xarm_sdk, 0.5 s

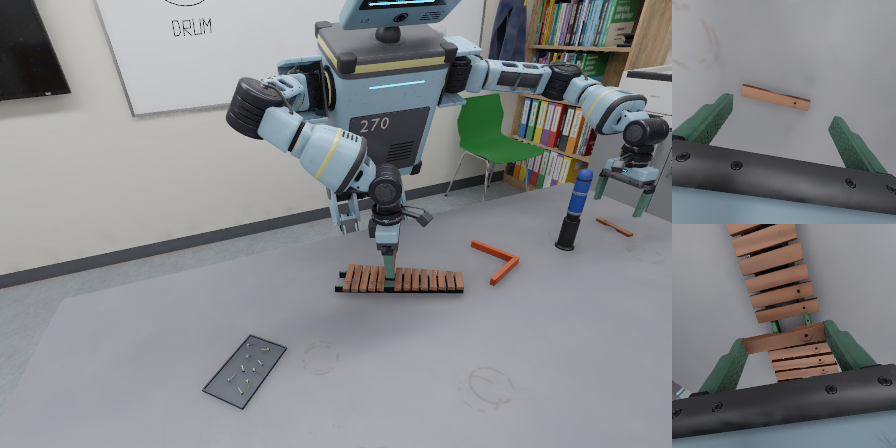R 457 -164 78, -4 10 -99, 86 -51 -9, 85. L 470 550 80, -2 -3 -100, -100 3 2, 110. Base. Camera 1098 -487 585, -84 25 -49, 32 95 -7
right.set_servo_cartesian([456.8, -164.4, 77.5, -174.8, -3.8, 59.1])
right.set_gripper_position(657)
left.set_servo_cartesian([470.0, 550.1, 79.8, 179.1, -1.5, -91.5])
left.set_gripper_position(847)
base.move(0.0, 0.0, 0.0)

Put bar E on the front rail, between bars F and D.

right.set_servo_cartesian([457.1, -169.6, 53.2, -179.8, -0.6, 60.2])
right.set_gripper_position(587)
left.set_servo_cartesian([479.4, 558.6, 56.4, 179.8, -0.2, -93.2])
base.move(0.0, -0.3, 0.0)
